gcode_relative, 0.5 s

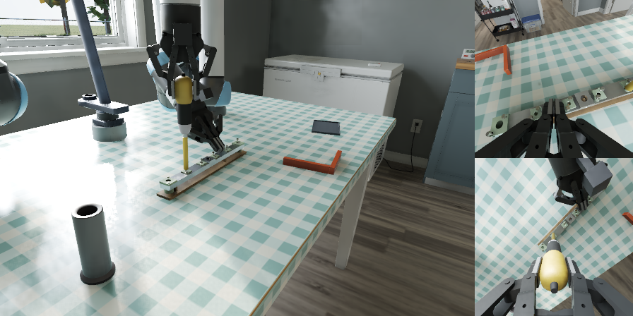R 399 -96 220, 1 0 -100, 71 71 1, 36. L 385 37 55, 77 -11 -63, -23 -97 -11, 2. Camera 843 -585 342, -49 78 -39, 84 54 3

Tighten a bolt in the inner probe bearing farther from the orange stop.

T1 G91 G1 X0.0 Y0.0 Z0.0 A0.0 B0.0 C0.0 S24.5
T2 G91 G1 X0.0 Y0.0 Z0.0 A0.0 B0.0 C0.0 S6.0
